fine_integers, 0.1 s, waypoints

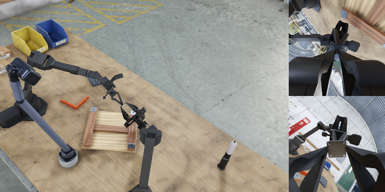R 352 -67 231, -15 83 53, 66 -31 69, 37. L 349 -50 244, 16 -83 -54, 54 53 -65, 7. Camera -453 -778 1339, 59 43 -69, 66 -74 10
35214,-6715,23122,-2795,-12278,-20851,3711,34860,-4965,24360,5928,23774,-12124,666

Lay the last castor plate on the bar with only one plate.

35214,-6715,23122,-2813,-12427,-20752,3801,34871,-4859,24254,5871,23893,-12103,0
